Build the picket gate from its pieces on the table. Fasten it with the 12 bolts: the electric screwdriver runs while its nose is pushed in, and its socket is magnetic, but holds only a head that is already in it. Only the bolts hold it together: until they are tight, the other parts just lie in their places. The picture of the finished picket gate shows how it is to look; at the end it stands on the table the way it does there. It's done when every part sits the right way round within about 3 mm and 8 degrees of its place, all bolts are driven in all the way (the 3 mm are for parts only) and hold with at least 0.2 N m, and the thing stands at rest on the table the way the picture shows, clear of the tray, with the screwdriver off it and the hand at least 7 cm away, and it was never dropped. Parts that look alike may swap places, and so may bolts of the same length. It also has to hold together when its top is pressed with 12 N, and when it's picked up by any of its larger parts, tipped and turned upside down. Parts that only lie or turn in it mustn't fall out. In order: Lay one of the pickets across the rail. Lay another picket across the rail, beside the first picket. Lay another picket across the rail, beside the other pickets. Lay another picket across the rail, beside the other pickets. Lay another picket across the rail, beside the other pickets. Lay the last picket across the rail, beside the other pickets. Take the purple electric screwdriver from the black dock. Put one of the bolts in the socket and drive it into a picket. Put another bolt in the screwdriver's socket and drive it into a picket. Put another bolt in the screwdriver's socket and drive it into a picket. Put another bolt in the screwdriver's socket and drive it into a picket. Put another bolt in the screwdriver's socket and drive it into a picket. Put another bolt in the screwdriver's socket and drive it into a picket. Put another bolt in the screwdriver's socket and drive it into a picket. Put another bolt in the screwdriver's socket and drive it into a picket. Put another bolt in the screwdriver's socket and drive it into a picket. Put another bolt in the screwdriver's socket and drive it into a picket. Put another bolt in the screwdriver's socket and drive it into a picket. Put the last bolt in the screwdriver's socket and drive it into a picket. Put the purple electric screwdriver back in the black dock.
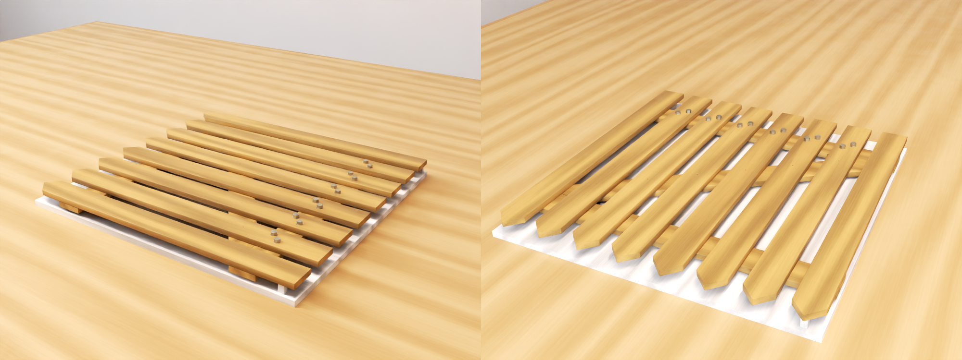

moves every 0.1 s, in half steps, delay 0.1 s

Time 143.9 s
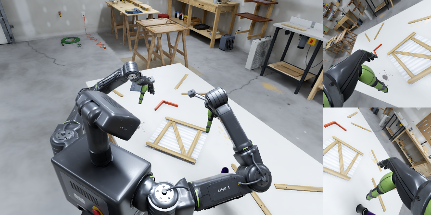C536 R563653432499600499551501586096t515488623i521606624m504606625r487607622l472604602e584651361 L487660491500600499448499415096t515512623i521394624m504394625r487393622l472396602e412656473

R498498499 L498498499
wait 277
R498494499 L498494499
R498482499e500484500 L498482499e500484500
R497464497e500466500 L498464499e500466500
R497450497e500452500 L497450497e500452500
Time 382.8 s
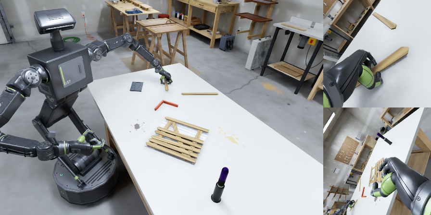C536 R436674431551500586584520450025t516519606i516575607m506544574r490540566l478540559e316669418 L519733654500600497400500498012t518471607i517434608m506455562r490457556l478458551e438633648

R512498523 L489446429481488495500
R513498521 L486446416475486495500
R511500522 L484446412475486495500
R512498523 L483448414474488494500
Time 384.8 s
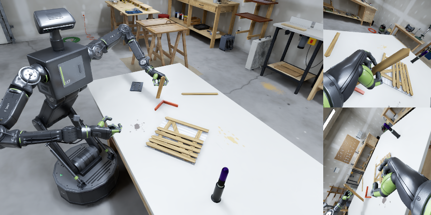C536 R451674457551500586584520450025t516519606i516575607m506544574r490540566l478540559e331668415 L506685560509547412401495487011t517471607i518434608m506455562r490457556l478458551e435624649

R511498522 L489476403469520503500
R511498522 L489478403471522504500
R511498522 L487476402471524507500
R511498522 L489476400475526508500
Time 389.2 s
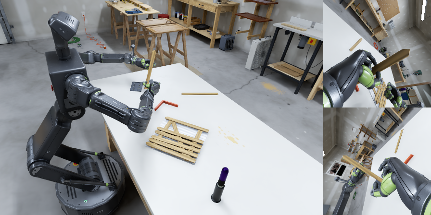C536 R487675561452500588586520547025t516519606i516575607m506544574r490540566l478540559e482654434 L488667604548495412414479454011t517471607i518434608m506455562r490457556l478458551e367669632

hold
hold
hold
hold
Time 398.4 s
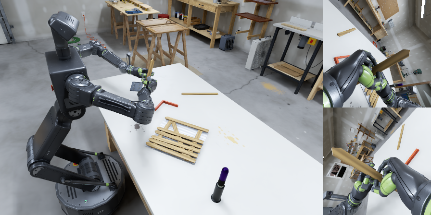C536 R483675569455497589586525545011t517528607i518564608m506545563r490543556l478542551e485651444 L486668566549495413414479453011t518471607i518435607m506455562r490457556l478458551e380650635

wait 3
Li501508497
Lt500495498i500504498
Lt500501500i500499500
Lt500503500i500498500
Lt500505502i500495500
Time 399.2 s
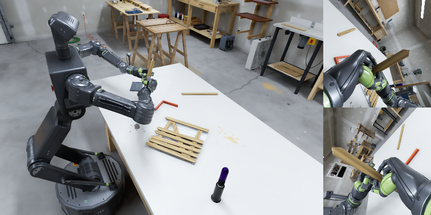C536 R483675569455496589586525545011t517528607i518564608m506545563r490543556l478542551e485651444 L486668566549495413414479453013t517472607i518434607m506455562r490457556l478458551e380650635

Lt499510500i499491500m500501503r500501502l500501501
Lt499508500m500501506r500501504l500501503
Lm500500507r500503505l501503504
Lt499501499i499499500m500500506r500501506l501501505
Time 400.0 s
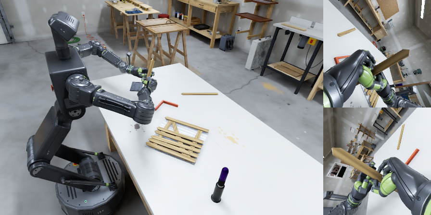C536 R483674569455497589586525545011t518528607i518564608m506545563r490543556l478542551e485651444 L486667566549495413414479453025t516481606i516425607m506456574r490459564l479461558e380650635

R512504479495496493500 L469502547504504501500t500499500i500502500
R521510471490492490500 L467502550510508500500t501496499i501504499m500500498r500500499l500500499
R530518463486488483500 L469504544516512500500t501500500i500500501m500500501r500500501l500500501
R536522460481484479500 L474504535520516501500m500500501
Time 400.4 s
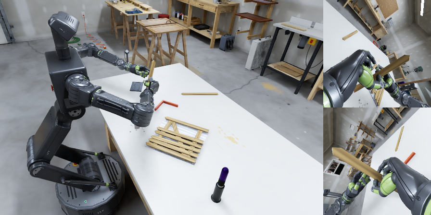C536 R486677564451504587585522547011t518528607i518564608m506545563r490543556l478542551e484651439 L480668577545499411412481456022t516479606i517428607m506456573r490460565l479461558e369654637

R540526458478484477500 L476504532523516501500
R540528455476484475500 L476504529523516501500i500499500
R538526456476482475500 L474506528523518501500
R539524459479482475500 L474504528523518501500
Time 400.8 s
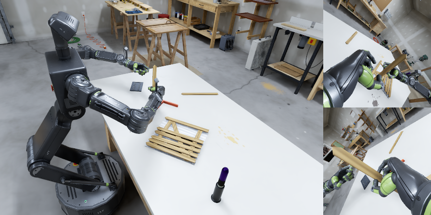C536 R495684555444527578583516554011t518528607i518564608m506545563r490543556l478542551e481654432 L474670583534515407408487464025t517481606i516425608m506456575r490459566l479461560e361661636

R539526459479482475500 L474504528524516499500
R537528458478482477500 L476504527524516499500
R537526458478484477500 L476506527524516499500
R537526458478484474500 L473506527524514499500
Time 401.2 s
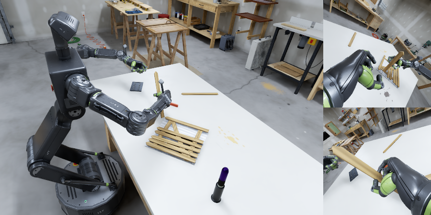C536 R504691544441551563576510564011t518528607i518564608m506545563r490543556l478542551e480655431 L468673590521533408403493475025t517481606i517425608m506456575r490459566l479461560e358659636

R537526458478482474500 L470506527524514499500
R537526461476482475500 L470506527526514500500
R536526462478482477500e510486513 L470508527526512500500
R535528461479482475500 L470508527526512500500
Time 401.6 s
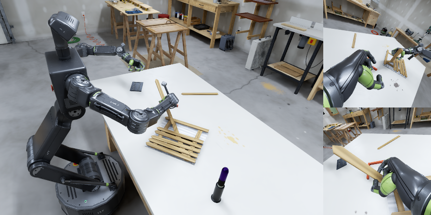C536 R512698536445569547570508571011t518528607i518564608m506545563r490543556l478542551e480654432 L462675596514548413402497483025t517481606i517425608m506456575r490459566l479461560e355657637

R534530458478484474500 L468508526527510499500
R536532457476484475500 L467508527527510499500
R534532458478484477500 L465510523527510499500
R536534460478482477500 L465512523528510500500
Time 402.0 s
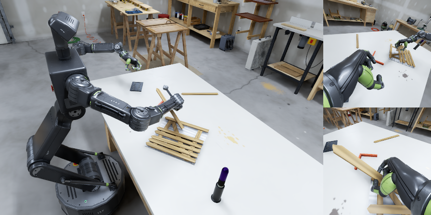C536 R520705527454584528562508578011t518528607i518564608m506545563r490543556l478542551e482652434 L455678602508564424400500490025t517481606i517425608m506456575r490459566l479461560e351654637

R535534461478482474500t499505498 L467512522528508500500
R533536460478482474500 L468512520526506500500
R533536457476484475500 L468512517528506500500
R533536460476484475500t500505497e505494512 L469512516528508500500
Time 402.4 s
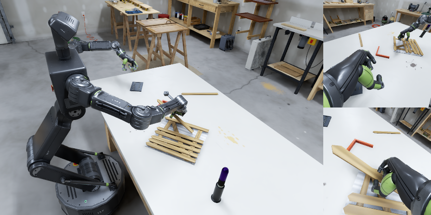C536 R529715516470595505552512585012t517528607i518564608m506545563r490543556l478542551e483652437 L447682608503580440400501496025t517481606i517425608m506456575r490459566l479461560e345649637

R533538460478482474500 L470512514527508499500
R533538460479482475500 L470514514527506499500
R529540464481486479500 L470514512528506500500
R524540471484488482500 L470514512528506500500
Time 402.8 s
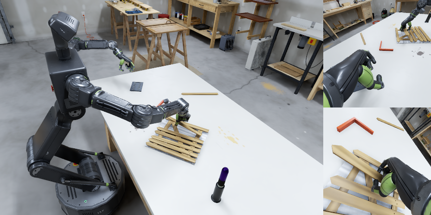C536 R537723508486598490544516588011t517528607i518564608m506545563r490543556l478542551e484652438 L442686612501589455400502501025t517481606i517425608m506456575r490459566l479461560e341647637

R514534480489492485500 L470512512528506500500
R506522489494496492500 L471512510527506499500
R501514496 L471514510527506499500
R500508500 L471514510528506500500
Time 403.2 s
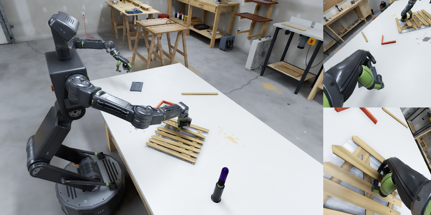C536 R540730505494598482541519589011t517528607i518564608m506545563r490543556l478542551e484654440 L436689615500597474400502506025t517481606i517425608m506456575r490459566l479461560e336644636

R500504500 L472512508528506500500
L474512507526506500500
R498500499 L479510503521504499500
L483508502516504500500
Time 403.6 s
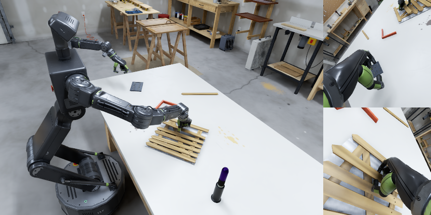C536 R540731505494598482541519589011t517528607i518564608m506545563r490543556l478542551e484655441 L430693618499600496401500510025t517481606i517425608m506456575r490459566l479461560e331641634

hold
hold
hold
hold
hold
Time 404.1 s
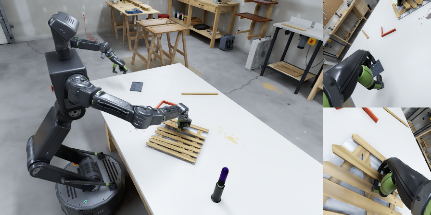C536 R540731505494598482541519589011t517528607i518564608m506545563r490543556l478542551e484655441 L429693618499600499401499512025t517481606i517425608m506456575r490459566l479461560e330641634

hold
L497498500
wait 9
Rt501505498
hold
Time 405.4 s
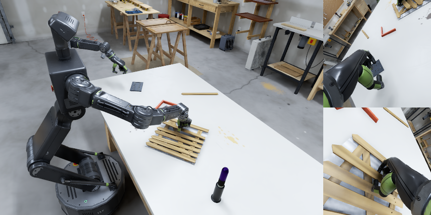C536 R540731505494598482541519589011t517528607i518564608m506545563r490543556l478542551e484655441 L428693618499600499401499512025t517481606i517425608m506456575r490459566l479461560e330641634

hold
hold
hold
hold
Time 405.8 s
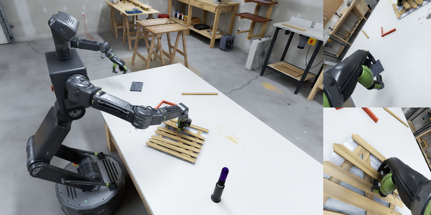C536 R540731505494598482541519589012t518528607i518564608m506545563r490543556l478542551e484655441 L428693618499600499401499512025t517481606i517425608m506456575r490459566l479461560e330641634

hold
hold
Rt499505498
hold
hold
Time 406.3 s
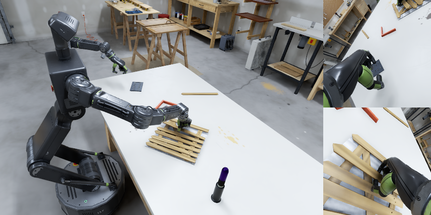C536 R540731505494598482541519589012t518528607i518564608m506545563r490543556l478542551e484655441 L428693618499600499401499512025t517481606i517425608m506456575r490459566l479461560e330641634

hold
hold
hold
hold
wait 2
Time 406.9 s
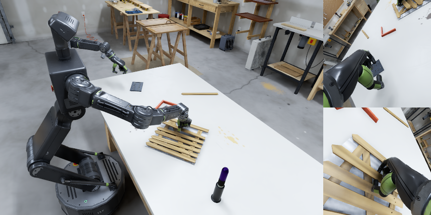C536 R540731505494598482541519589012t517528607i518564608m506545563r490543556l478542551e484655441 L428693618499600499401499512025t517481606i517425608m506456575r490459566l479461560e330641634

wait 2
R498500499499500494500
R498502499499500492500
R498502499498502490500
R497504500496502489500
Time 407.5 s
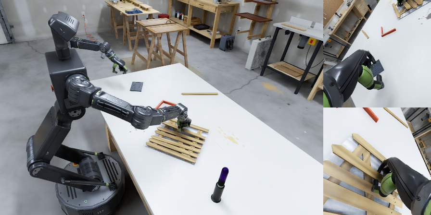C536 R540732505497598481542518589012t517528607i518564608m506545563r490543556l478542551e483655440 L428693618499600499401499512025t517481606i517425608m506456575r490459566l479461560e330641634

R497504500
R497506500500500497500
R498506499
Rt500503498i500494497
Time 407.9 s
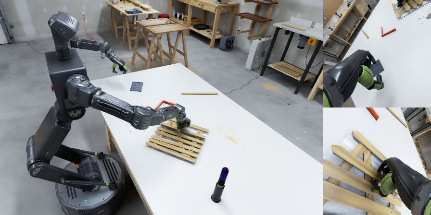C536 R540733505502598480544517588012t517528607i518564608m506545563r490543556l478542551e483655439 L428693618499600499401499512025t517481606i517425608m506456575r490459566l479461560e330641634

Rt500501500i500499500
R498498499t500498500i500501500
hold
hold
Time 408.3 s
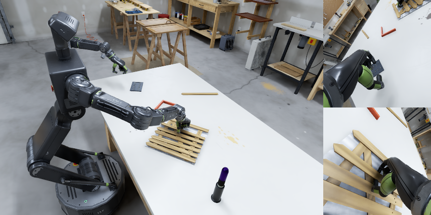C536 R540734505502598480543517588013t517527607i518566609m506545563r490543556l478542551e483655439 L428693618499600499401499512025t517481606i517425608m506456575r490459566l479461560e330641634

hold
Rt499496500i500504500
Rt499495500i500505499
Rt499497500m500500501
